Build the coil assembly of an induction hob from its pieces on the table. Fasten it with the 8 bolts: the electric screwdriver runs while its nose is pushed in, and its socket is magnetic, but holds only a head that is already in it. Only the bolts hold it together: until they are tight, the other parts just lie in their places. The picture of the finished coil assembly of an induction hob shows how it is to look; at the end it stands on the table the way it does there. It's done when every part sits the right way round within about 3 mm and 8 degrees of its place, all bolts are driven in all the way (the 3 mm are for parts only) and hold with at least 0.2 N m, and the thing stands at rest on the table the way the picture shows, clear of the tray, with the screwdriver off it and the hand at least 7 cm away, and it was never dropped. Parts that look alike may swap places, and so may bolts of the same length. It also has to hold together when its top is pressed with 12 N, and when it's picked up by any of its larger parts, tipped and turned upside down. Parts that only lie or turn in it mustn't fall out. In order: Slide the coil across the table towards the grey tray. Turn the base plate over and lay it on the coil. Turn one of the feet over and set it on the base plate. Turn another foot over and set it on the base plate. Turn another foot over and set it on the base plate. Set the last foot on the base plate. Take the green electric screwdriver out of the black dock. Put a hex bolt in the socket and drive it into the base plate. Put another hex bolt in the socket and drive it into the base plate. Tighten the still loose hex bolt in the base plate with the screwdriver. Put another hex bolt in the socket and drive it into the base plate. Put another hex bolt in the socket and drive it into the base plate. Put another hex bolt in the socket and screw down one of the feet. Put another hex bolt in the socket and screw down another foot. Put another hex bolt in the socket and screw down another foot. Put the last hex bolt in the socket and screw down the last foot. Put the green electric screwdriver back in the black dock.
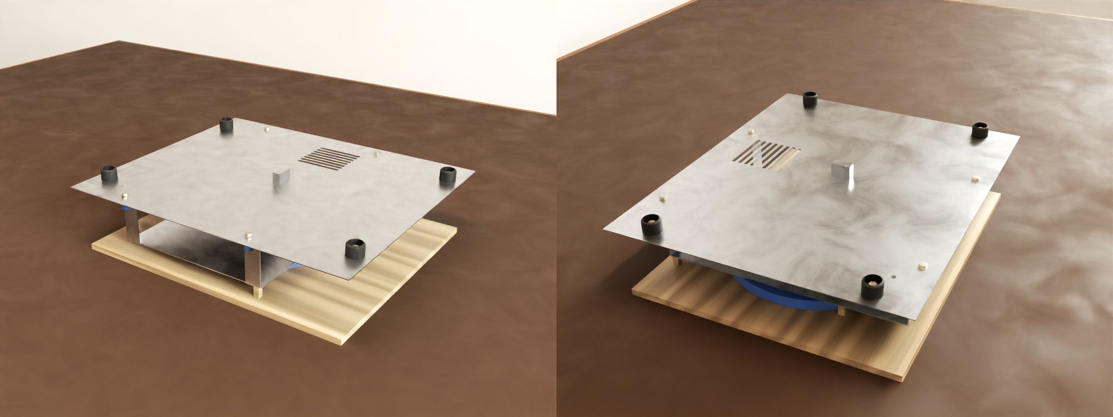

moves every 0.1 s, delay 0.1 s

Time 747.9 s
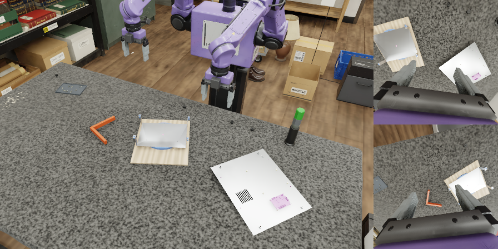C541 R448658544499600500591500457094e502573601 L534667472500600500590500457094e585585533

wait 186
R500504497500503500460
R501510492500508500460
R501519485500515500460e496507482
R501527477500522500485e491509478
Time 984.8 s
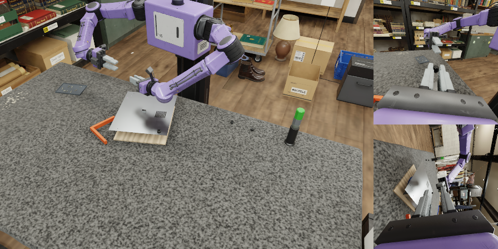C541 R415682570589519460519402495027e369652673 L440684541428511568569517570015e550632515

R460496537517486531500e500481505 L493506467467520504500
R460497534518491533500 L493507466466521504500
R460497532518495534500 L492507466467521504500
R460496530518499535500 L492507465467521503500
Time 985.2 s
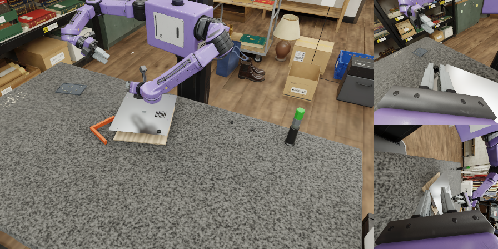C541 R401681583580556481554418482027e369645675 L437686529444536575581544539015e538626516

R461496529516504535500 L492509464467521501500
R463497527514509535500 L493511462466520499500
R465496526512512534500 L492513461466520496500
R466495525511514534500 L492514460466519493500
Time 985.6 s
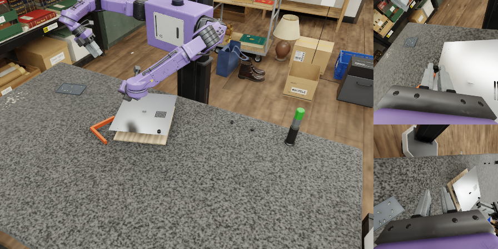C541 R388680593550586491579451465027e370639680 L435690517462564567585553498015e524622518

R468494523510515532500 L492515459466519491500
R471494520509514529500 L492515458466518490500
R476495517507512524500 L492515457466518490500
R481496514505509520500 L491514457466518491500
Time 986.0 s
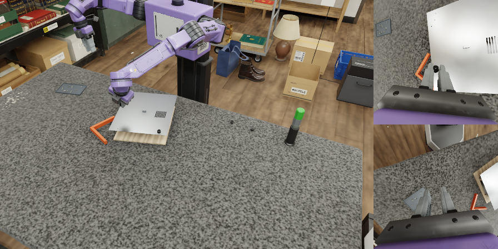C541 R377678601514599496583486446027e372638685 L432695502483589542584535459015e509621524

R488498509503505513500 L491512461469517492500
L491510466473514493500
L494511475480510495500
L496512483487507497500
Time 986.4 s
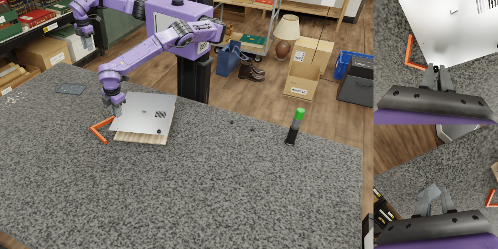C541 R373677604500600499581500441027e373637686 L429699489497599510576508436015e498623530

L499512491493504498500
L500511496
L501509499
L501507500
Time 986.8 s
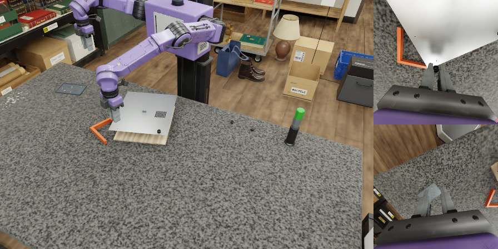C541 R373677604499600500581500441027e373637686 L428703486500600501573501432015e494625532

L501506500
L500505500
L500505500
L500505499
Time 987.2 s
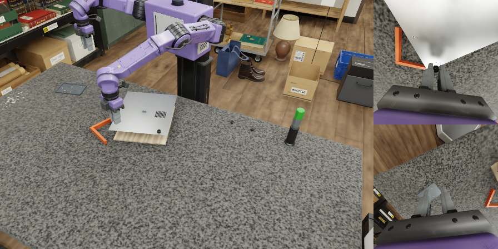C541 R373677604499600500581500441027e373637686 L428705486500600501573501432015e494626532

hold
hold
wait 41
L500502501
L501504501
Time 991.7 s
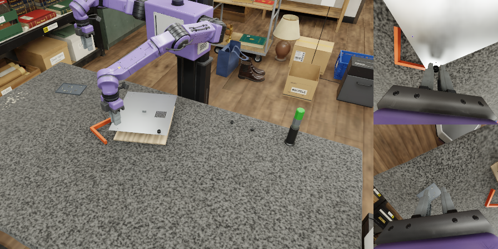C541 R373677604500600500581500441027e373637686 L428706485500600501573501432015e494627532

L501506501
L501507500
L501507500
L501507500
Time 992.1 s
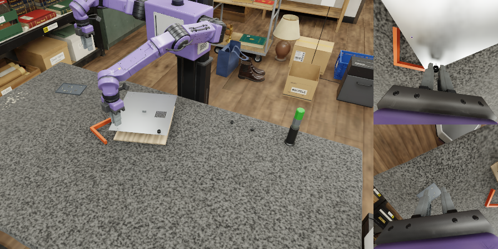C541 R373677604500600500581500441027e373637686 L429708486500600501573501432015e494628532

L501507500
L501507500
L501507500
L500506501
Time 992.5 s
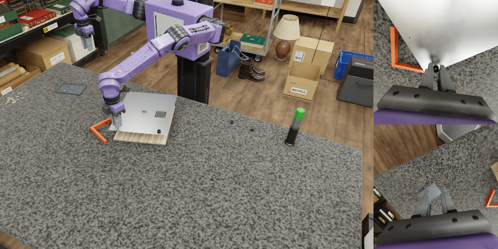C541 R373677604500600500581500441027e373637686 L429710486500600501573501432015e494629531

L500505501
L499504500
L500503499
L500502499
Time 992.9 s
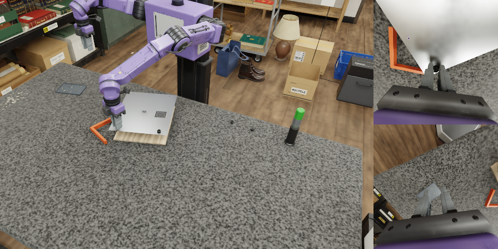C541 R373677604500600500581500441027e373637686 L429712486500600501573501432015e494630531

L500501500
L500501500
L500501500
hold
L500500500
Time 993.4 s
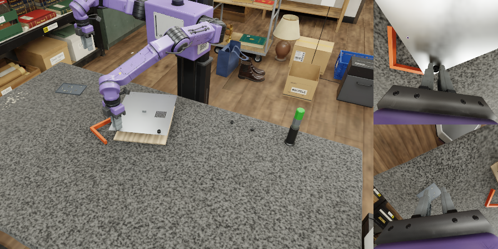C541 R373677604499600500581500441027e373637686 L429713486500600501573501432015e493631531

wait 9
L501501500
hold
L501502500
L500500500
hold
hold
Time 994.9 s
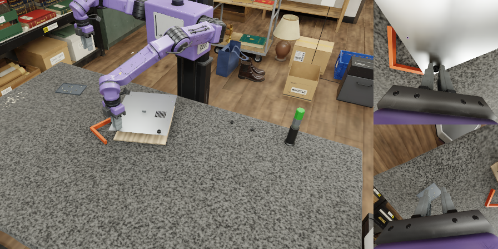C541 R373677604500600500581500441027e373637686 L429713486500600501573501432015e493630531

hold
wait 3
L500500500500500500514
L500500500500500500510
hold
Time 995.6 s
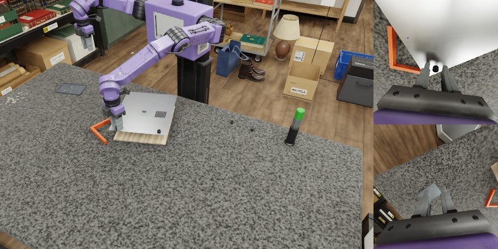C541 R373677604500600500581500441027e373637686 L429713486500600501573501432029e493631531

L500499500
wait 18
L501497500
L501489501
L505480501500499500519
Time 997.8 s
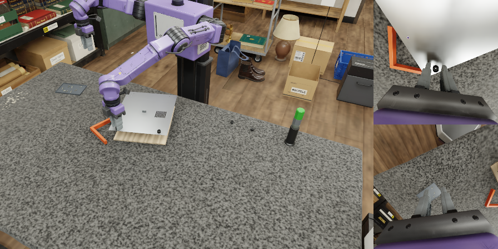C541 R373677604500600500581500441027e373637686 L429713486500600501573501432025e493630531

L515474502500498500500
L530474503500496500500
L546480504500494500500
L557486506500492500500
